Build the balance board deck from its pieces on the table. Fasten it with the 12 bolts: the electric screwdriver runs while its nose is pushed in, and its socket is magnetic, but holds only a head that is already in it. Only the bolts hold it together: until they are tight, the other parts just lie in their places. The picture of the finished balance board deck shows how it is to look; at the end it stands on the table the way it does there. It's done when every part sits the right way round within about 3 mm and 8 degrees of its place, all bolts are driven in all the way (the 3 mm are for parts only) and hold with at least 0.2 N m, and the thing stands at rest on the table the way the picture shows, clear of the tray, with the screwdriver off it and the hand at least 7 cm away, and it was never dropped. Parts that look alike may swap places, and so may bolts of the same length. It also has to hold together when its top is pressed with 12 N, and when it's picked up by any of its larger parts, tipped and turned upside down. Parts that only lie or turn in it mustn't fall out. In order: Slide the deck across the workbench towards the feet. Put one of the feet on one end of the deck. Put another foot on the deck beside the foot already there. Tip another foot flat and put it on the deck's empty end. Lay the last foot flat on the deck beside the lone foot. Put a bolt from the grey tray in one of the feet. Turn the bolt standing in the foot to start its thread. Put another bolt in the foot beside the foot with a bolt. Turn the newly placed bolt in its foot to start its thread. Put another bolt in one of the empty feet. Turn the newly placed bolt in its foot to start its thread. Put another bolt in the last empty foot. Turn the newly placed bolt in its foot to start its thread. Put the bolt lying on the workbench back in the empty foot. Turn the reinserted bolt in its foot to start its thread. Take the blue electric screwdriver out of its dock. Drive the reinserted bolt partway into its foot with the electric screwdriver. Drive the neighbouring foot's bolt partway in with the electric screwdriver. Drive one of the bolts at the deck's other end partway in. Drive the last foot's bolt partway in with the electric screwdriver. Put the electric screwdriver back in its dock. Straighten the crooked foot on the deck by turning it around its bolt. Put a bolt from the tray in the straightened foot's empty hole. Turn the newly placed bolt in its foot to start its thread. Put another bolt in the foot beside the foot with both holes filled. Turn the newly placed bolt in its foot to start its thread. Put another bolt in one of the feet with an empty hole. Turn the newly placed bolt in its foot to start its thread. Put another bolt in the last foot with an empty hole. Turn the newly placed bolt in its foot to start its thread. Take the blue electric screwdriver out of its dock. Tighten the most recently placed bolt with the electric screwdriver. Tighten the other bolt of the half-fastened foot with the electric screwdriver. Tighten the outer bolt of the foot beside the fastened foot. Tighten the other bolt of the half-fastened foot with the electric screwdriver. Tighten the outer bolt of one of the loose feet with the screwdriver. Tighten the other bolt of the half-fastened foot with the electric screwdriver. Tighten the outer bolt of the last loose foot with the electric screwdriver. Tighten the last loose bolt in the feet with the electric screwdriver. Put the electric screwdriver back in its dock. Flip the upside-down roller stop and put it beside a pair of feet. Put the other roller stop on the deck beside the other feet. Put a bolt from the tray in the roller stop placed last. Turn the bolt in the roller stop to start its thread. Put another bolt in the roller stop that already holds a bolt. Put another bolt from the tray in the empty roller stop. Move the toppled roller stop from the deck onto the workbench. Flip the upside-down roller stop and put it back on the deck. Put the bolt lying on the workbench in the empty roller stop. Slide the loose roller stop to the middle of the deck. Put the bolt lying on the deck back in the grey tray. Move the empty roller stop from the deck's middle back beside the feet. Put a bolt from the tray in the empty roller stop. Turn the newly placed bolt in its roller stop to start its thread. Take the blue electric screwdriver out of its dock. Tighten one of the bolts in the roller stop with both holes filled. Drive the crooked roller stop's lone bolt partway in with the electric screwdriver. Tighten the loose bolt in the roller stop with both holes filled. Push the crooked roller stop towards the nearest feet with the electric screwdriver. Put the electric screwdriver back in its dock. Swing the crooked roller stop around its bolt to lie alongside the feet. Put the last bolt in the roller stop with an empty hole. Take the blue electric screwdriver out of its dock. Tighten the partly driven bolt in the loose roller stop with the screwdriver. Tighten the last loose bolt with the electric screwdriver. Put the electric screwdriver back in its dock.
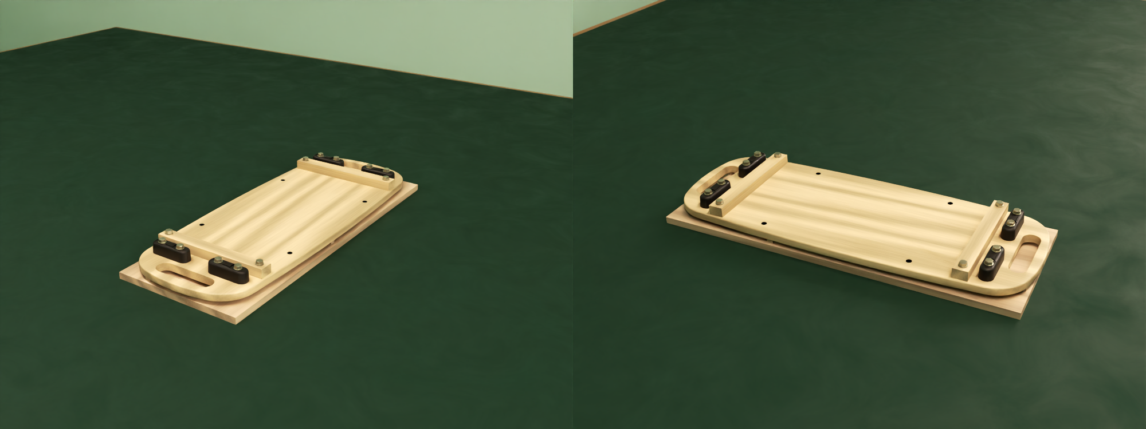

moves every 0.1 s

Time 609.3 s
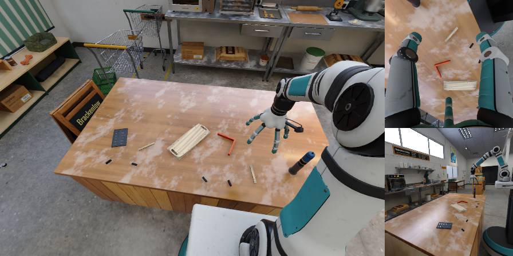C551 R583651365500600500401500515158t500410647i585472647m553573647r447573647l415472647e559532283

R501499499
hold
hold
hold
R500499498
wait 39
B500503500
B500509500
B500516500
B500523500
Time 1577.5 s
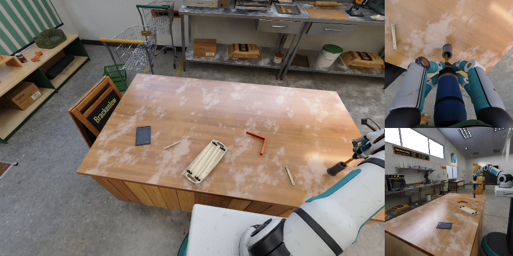C551 R697669350500600500580500440028t500474646i521493646m511516646r488517646l476493646e615574297

R499482500
R499489500
hold
hold
Rl540511469
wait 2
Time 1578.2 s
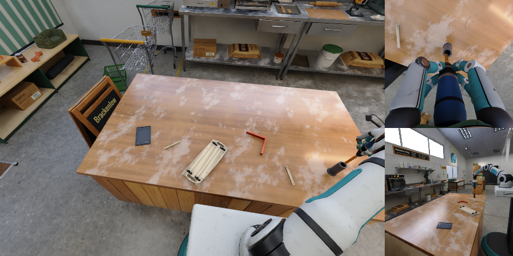C551 R697663350500600500580500440028t500474646i521493646m511516646r488517647l476493646e615573296

hold
hold
hold
hold
hold
hold
hold
hold
hold
hold
Rl540510469
hold
hold
Rl540511469
hold
Rm477467466
hold
hold
hold
Ri460512467
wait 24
Rl540510469
hold
hold
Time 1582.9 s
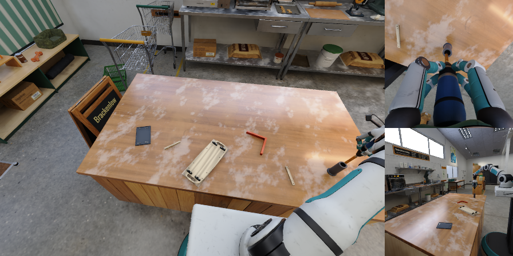C551 R697663350500600500580500440028t500474646i521493646m511516646r488516646l476493646e615573296

R489497500
R470497502
R454497503
R450497501500499500500
R452499499500498500500
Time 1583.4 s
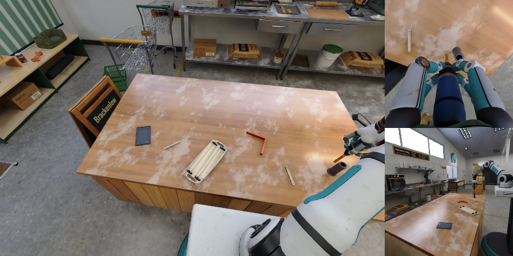C551 R681663351501600500581500441028t500474646i521493646m511516646r488516646l476493646e605560295

R455501497500497500500r525466466
R455502495500496501500
R455501495501496501500
R456501495501496500500
R455501495500496500500
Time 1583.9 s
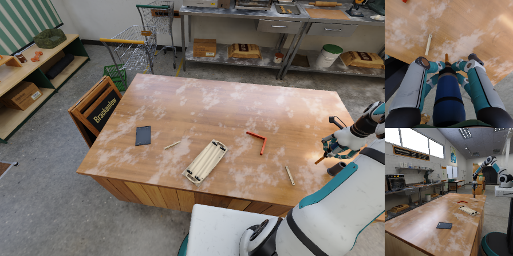C551 R658665349501600501584500447028t500474646i521493646m511516646r488516646l476493646e592548292

R455502494500496500500
R456502495500496501500
R456502495500495501500
R456501495501495500500
R456501494501496500500
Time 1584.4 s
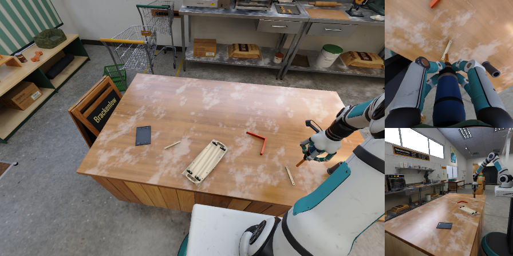C551 R636667347501600501588500453027t500474646i521493646m511516646r488516646l476493646e580539288

R456501495500496500500
R456502495500496500500
R456503496501496501500
R457503495501496501500
R457503495500496500500
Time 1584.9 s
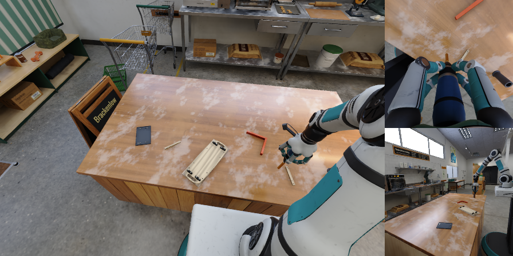C551 R610669345501600503592500461027t500474646i521493646m511516646r488516646l476493646e570534283

R457502495500496500500
R456501494501496500500
R456501494501496501500
R457502494500495501500
R457503495500495500500m478467466
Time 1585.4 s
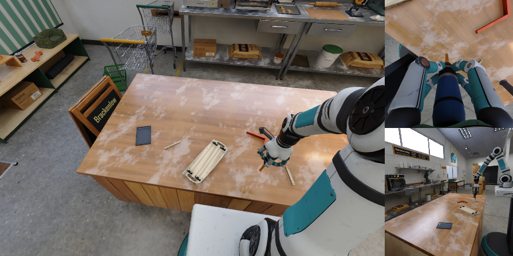C551 R589671343502600503594500467027t500474646i521493646m511516646r488516646l476493646e561531279

R457503496501496500500i460511468
R457502496501496501500
R457502496500496501500r524466466
R458503496500496500500i460512467
R458503495501496500500
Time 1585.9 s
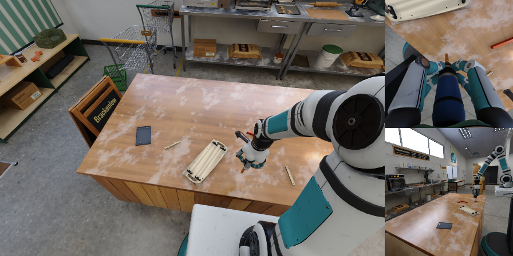C551 R563674341503600504597498476027t500474646i521493646m511515646r488516646l477493646e554530277

R457503494501496501500
R457503494500496501500
R458503495500495501500
R458502496501495501500
R458501496501496500500
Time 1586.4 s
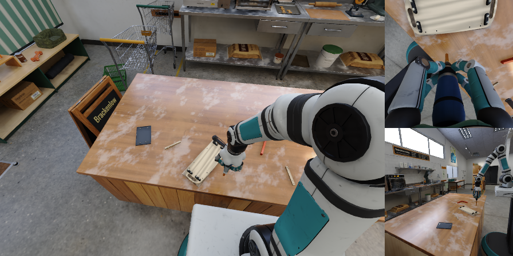C551 R540676338502600505599498484027t500474646i521493646m511515646r488516646l477493646e547530277

R458501495500496500500
R458502495500496501500t500530481
R457503495500496501500
R462504495500496501500
R473504497l540509469
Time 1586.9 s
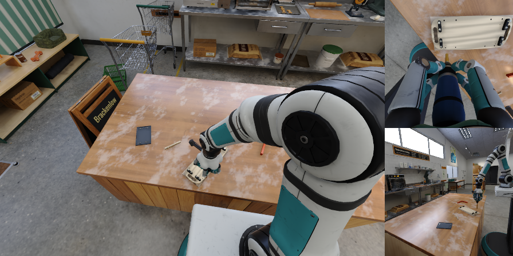C551 R517679336503600506600498491027t500474646i521493646m511515646r488516646l477493646e539532280

R484503498500499501500
R491501499500499501500
R496500499
hold
hold
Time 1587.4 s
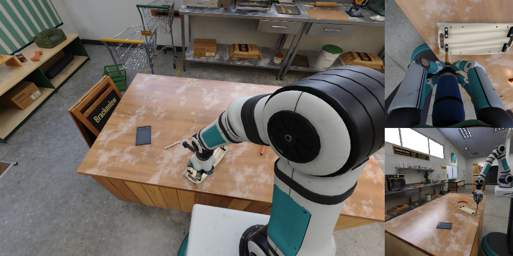C551 R512680335502600506600498493027t500474646i521493646m511515646r488516646l477493646e537533282

hold
hold
Rm477468467
hold
Rl541509469
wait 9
Ri460512468
hold
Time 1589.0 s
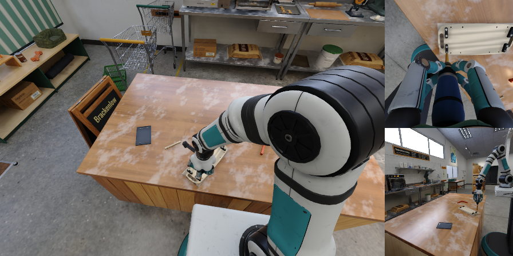C551 R512680335502600506600498493027t500474646i521493646m511515646r488516646l476492646e537533282

R500499500
R498500502
R497501503499500500500
R498501503
R500502502
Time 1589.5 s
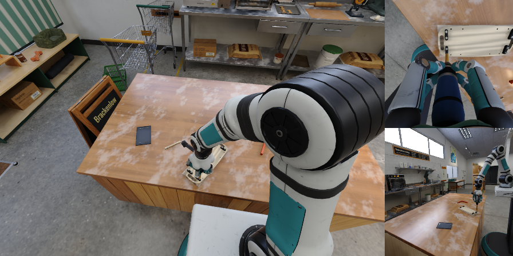C551 R510681337502600505600498493027t500474646i521493646m511515646r488516646l476492646e536534284

R501502500
R501502499t500530480
R500501499
R500501499m478468467
R501501499r524466467
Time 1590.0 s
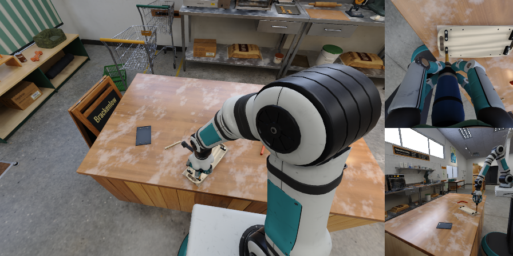C551 R510683337502600505600498493027t500474646i521493646m511515645r488516646l476492646e535534286

R501502499
R501503499
R501504498m478468468
R501504498
R501504499
